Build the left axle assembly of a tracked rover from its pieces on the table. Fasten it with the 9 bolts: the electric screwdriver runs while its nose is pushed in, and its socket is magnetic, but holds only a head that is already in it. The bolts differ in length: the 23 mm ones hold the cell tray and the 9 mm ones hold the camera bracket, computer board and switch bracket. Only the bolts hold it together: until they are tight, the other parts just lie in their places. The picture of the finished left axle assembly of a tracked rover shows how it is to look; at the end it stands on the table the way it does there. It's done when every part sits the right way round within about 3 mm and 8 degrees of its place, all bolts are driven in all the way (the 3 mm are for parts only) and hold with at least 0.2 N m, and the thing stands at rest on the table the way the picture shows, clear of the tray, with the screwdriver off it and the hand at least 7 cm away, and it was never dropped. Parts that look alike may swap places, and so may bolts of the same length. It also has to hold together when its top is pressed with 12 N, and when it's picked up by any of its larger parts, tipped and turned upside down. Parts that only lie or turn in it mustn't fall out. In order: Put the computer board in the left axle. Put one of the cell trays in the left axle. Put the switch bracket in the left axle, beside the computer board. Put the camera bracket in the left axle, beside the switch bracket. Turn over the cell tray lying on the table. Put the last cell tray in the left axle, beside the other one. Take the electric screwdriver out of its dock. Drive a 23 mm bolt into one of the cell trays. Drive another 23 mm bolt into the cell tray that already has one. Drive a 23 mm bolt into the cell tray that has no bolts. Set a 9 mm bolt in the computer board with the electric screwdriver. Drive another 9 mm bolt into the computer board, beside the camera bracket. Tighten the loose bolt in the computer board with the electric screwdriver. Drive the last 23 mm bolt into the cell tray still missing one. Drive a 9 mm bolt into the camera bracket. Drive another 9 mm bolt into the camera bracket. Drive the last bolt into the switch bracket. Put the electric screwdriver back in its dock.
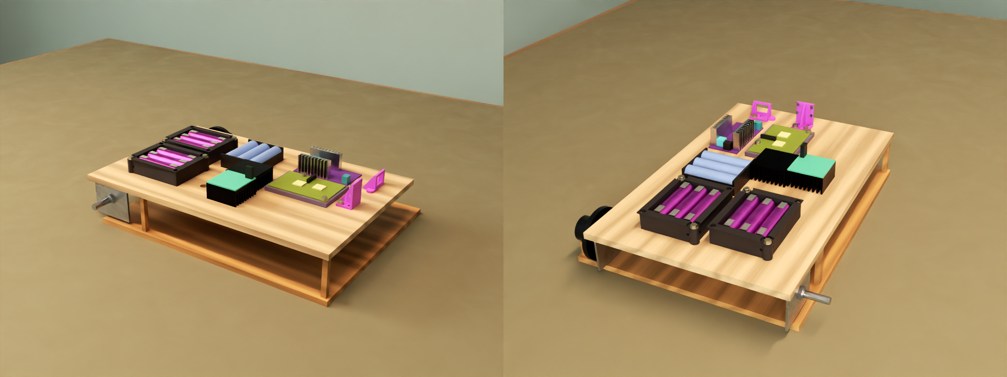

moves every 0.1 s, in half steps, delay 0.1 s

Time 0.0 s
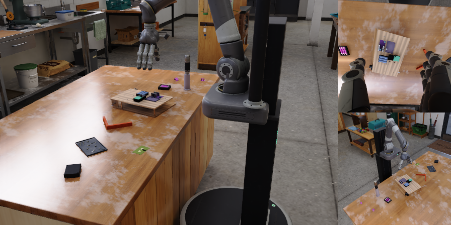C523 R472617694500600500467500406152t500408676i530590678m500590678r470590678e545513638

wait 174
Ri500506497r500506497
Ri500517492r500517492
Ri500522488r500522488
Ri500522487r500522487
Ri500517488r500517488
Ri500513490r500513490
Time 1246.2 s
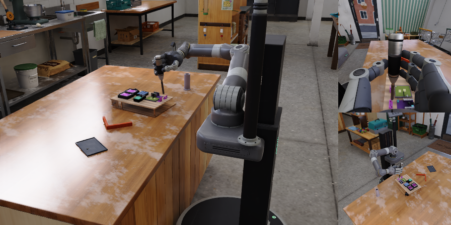C523 R485630703446520419417501556028t500473676i530524678m500524677r470524677e591608686

R536542544531506478500
R536540542529506479500
R534538542529506479500e504472490
R534538542529506479500
R534540542529506477500
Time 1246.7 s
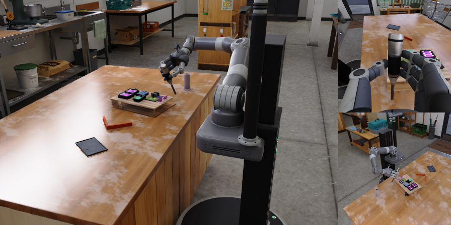C523 R495642716448551432421501561028t500473676i530524678m500524677r470524677e591599683

R534542540529508477500
R532542541529508477500
R534542542529506477500
R532540543527506475500
R532540543527506475500
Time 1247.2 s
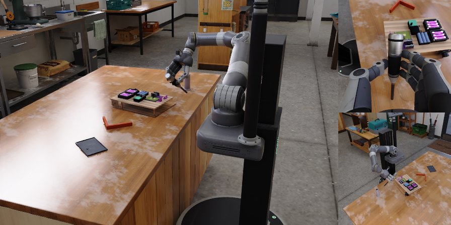C523 R505655728458577452425500566028t500473676i530524678m500524677r470524677e591591680

R532538541527506475500e495480488
R532538541527508475500
R532536541527508475500
R532538541527506475500
R530540541527506475500
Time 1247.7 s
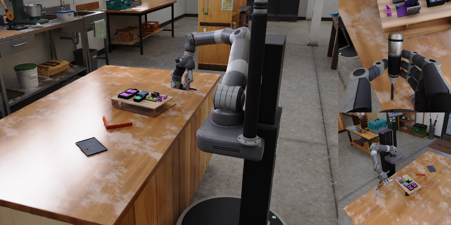C523 R514667740477594475430501571028t500473676i530524678m500524677r470524677e588585677

R530542539525506475500
R524538533523506477500
R519534525517506481500e486498503
R513524517511502487500
R506518508506500494500
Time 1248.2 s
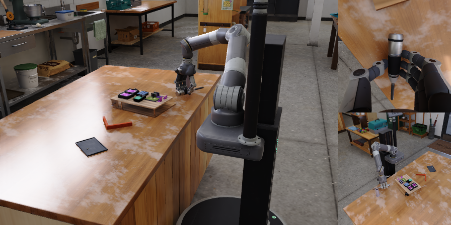C523 R522678750497600497434501575028t500473676i530524678m500524677r470524678e583583677

R500510502
R500506500
R502502500502500500500
hold
hold
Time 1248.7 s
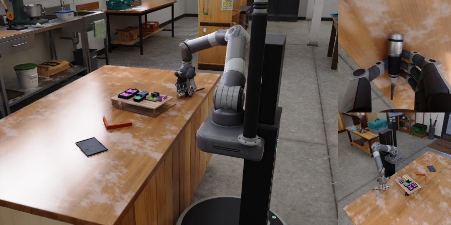C523 R522681751500600500434500575028t500473676i530524678m500524677r470524677e583583678

hold
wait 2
R500500500t500515495i500492498m500492498r500491497
Rt500501500i500499500m500499500r500499500
Rt500499500i500501500m500501500r500501500
Rt500498500i500503500m500503500r500502500
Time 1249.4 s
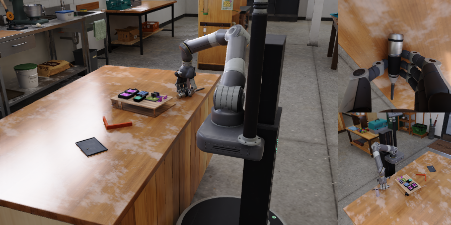C523 R522681751500600500434500575030t500471676i530525678m500525678r470524678e583583678

Rt500497500i500504500m500504500r500504500
Rt500497500
Rt500497500
Ri500502500m500501500r500502500
Rm500501500r500502500
Rm500501500
Rm500501500
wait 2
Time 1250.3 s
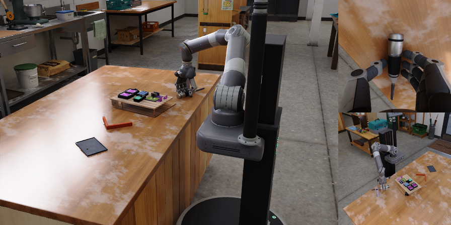C523 R523681751500600500434500575039t500467676i530530678m500530678r470530678e583583678

Rm500501500
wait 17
R500500500500502500500
hold
hold
Rt500504499i500497500m500498500r500498500
Rt500506499i500495500m500496500r500495500
Ri500495500
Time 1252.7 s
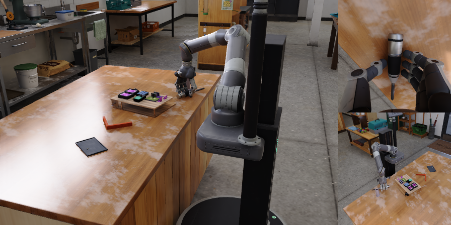C523 R523681751500600500435500576039t500467676i530530678m500530678r470530678e583583678

Rt500505500i500495500m500496500r500495500
Rt500499500i500495500m500496500r500495500
Ri500499500m500496500r500500499
Rm500500501r500501500
Rt500510497i500495498m500498499r500496499
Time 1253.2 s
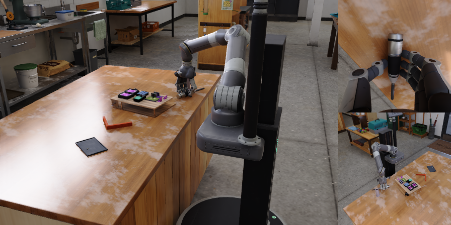C523 R522681752500600500435500576032t500470676i530525679m500525678r470525678e583583678

Rt500521493i500489496m500492497r500489497
Rt500529489i500484495m500486495r500484495
R500498500i500484495
hold
hold
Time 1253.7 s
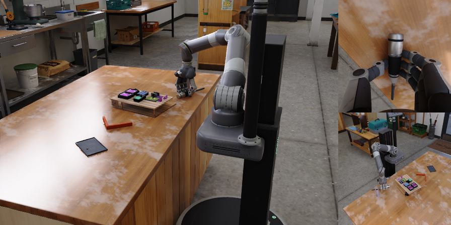C523 R523682751500600500435500576028t500473675i530524678m500525678r470524678e583583678

hold
hold
hold
hold
Rt500525490
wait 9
Rr500484495
hold
hold
hold
hold
hold
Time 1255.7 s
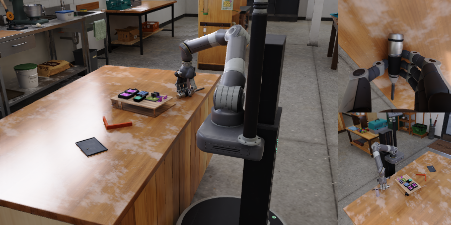C523 R523682751500600500435500576028t500473675i530524678m500524678r470524678e583583678

hold
hold
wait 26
Rr500484494
R500496500
R502494500
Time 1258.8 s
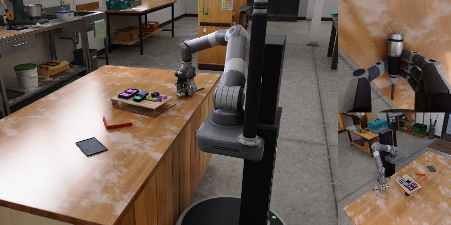C523 R523682751500600500435500576028t500473675i530524678m500524678r470524678e583583678

R500484498
R498472496498500502500
R487456487494498506500
R477446471488496511500
R466442456485494517500e514490489
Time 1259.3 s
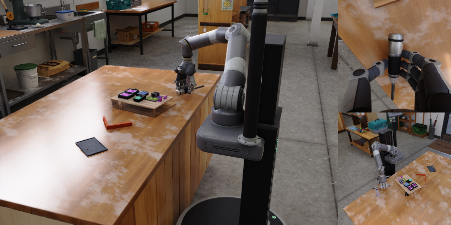C523 R521675749497600497434500575028t500473675i530524678m500524678r470524678e583581676

R461444442479494521500
R459442434475494523500
R457442432473492525500
R457442434471492525500e522512501
R459440438471494525500
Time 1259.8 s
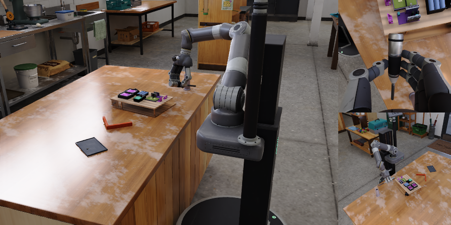C523 R509659732477594476429501571028t500473675i530524678m500524678r470524678e587579673

R461444442471494525500
R463448444471492525500m500487496
R465452448469492524500
R466454452469494524500
R466456454469494524500e509538520
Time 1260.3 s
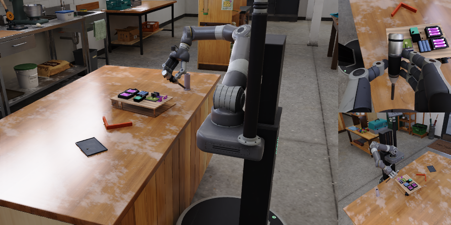C523 R499644717460577450424503565028t500473675i530524678m500524678r470524678e591583675

R468458455469494524500
R468462459469494524500
R466464462469492522500
R466470464469494522500
R464474466469494522500
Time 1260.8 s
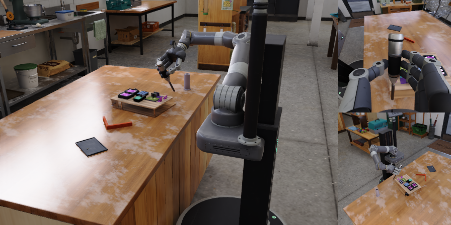C523 R489633705450550429420504560028t500473675i530524678m500524678r470524678e592593680

R466474468469494522500
R467478470469494520500
R469484471471494517500
R471492475475496515500
R479502483481498513500e497546514
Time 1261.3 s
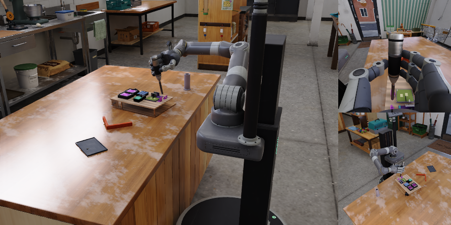C523 R480627696448519417416505554028t500473675i530524678m500524678r470524678e589605686

R490512490488498507500
R496514496496500502500
R500508498
R502502498
hold
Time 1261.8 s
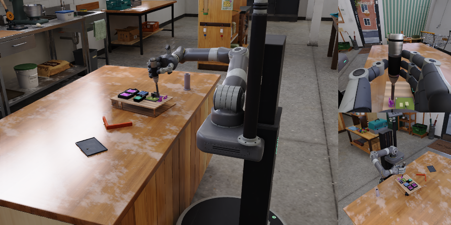C523 R478630694448510415415505553028t500473675i530524678m500524678r470524678e589612688

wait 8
Rr500483494
hold
hold
hold
hold
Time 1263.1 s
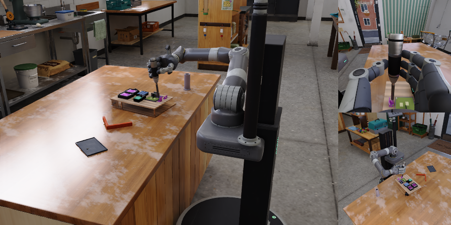C523 R478630694448510415415505553028t500473675i530524678m500524678r470524678e589612688

hold
hold
hold
Rm500488496
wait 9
Ri500484494
hold
hold
hold
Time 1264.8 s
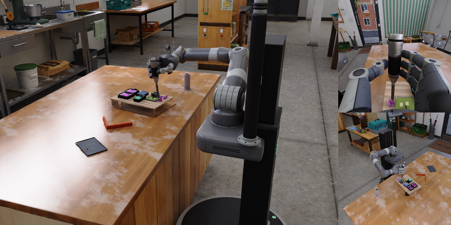C523 R478630694448510415415505553028t500473675i530524678m500524678r470524678e589612688

hold
R500500500
R500506500
R498512498
R498516498
R498514498
R498512500i500484495
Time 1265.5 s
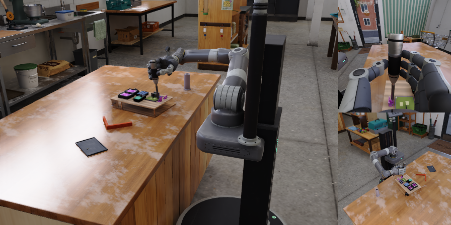C523 R477632694448510415415505553028t500473675i530524678m500524678r470524678e589613689

R498508500
R500504500
hold
hold
hold
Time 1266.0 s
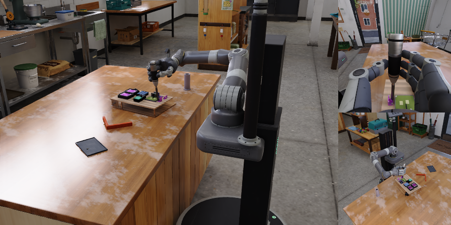C523 R477634694448510415415505553028t500473675i530524678m500524678r470524678e589614689

R500498500
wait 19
Rr500483493
hold
Rm500488497
hold
R502498502498500502500r500483494
R506498506496500506500
R510498508494500508500
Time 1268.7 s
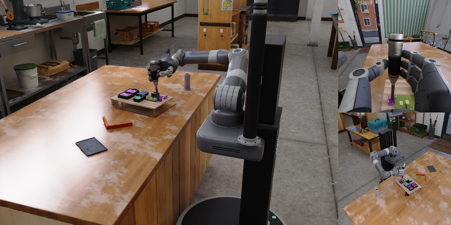C523 R477634694448510415415505553028t500473675i530524678m500524678r470524677e589615689

R512498507494500508500
R510500506494500508500
R504504504
R500504500
hold
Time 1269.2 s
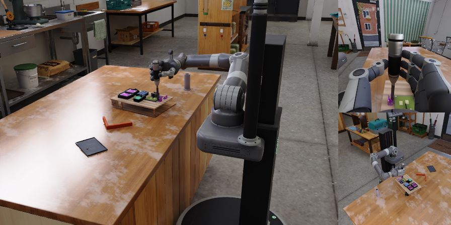C523 R480634696447502415415501553028t500473675i530524678m500524678r470524677e590620689

hold
hold
hold
hold
hold
R500500500
hold
hold
hold
hold
hold
Ri500483494
hold
hold
hold
hold
hold
hold
hold
hold
R500498500
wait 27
Rm500488496
hold
hold
hold
hold
hold
hold
hold
hold
R502494498
hold
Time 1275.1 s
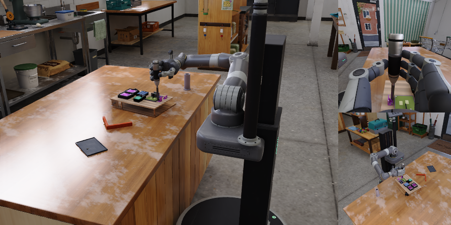C523 R480634696447502415415502553028t500473675i530524678m500524678r470524677e590619689

hold
hold
R500500500
R500502500
hold
hold
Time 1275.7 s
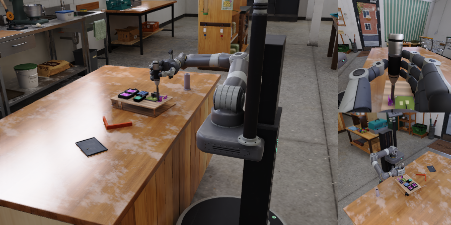C523 R480634696447502415415501553028t500473675i530524678m500524678r470524677e590619689

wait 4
R502500498
hold
R500500500
hold
hold
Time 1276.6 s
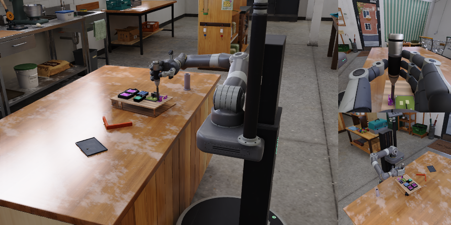C523 R480634696447502415415501553028t500473675i530524678m500524678r470524677e590619689

hold
hold
hold
hold
R500500500
hold
hold
hold
hold
hold
Rt500525491
hold
hold
Rt500525490
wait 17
R500496498
R500494498
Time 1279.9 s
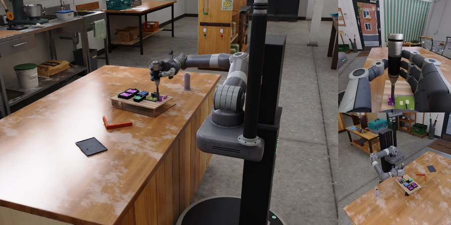C523 R480634696447502415415501553028t500473675i530524678m500524678r470524677e590619689

hold
hold
R500500500
R500502500
hold
Rm500489497
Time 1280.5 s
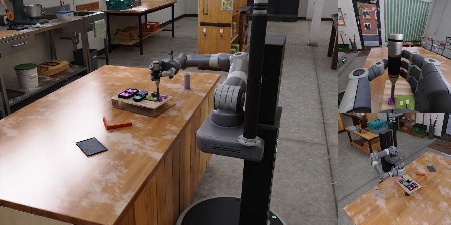C523 R480634696447502415415501553028t500473675i530524678m500524678r470524677e590619689

hold
hold
hold
hold
hold
R502500500
Rr500484494
R500500500
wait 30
R500496498
R500494498
hold
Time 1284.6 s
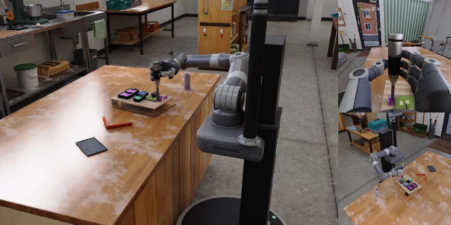C523 R480634696447502415415501553028t500473675i530524678m500524678r470524677e590619689

hold
R500500500
R500502500
hold
hold
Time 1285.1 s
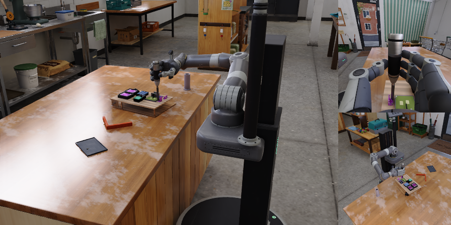C523 R480634696447502415415501553028t500473675i530524678m500524678r470524677e590619689

R500500498
hold
Rt500526490
hold
hold
R500500500
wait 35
R500498500r500484495
R500496502
R500494502
hold
R500498500
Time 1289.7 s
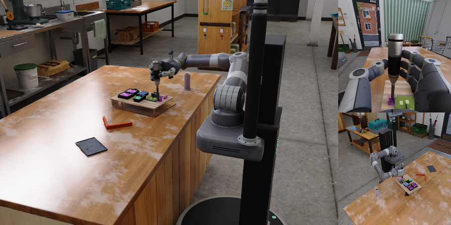C523 R480634696447502415415501553028t500473675i530524678m500524678r470524677e590619689

R500504500
hold
hold
R500502500
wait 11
R500500498
hold
hold
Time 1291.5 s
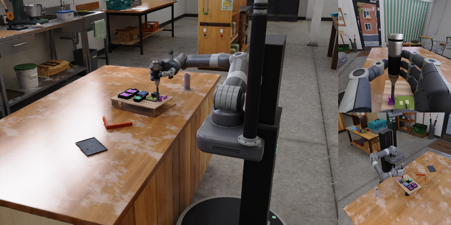C523 R480634696447502415415501553028t500473675i530524678m500524678r470524677e590619689

hold
R500500500t500526489
hold
hold
Rr500484494
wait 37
R500498500
R500494498
hold
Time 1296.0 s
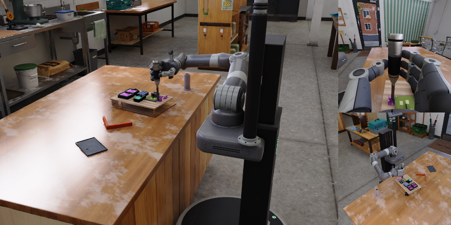C523 R480634696447502415415501553028t500473675i530524678m500524678r470524677e590619689

R500494498
R500498500
R500502500
R500504498
hold
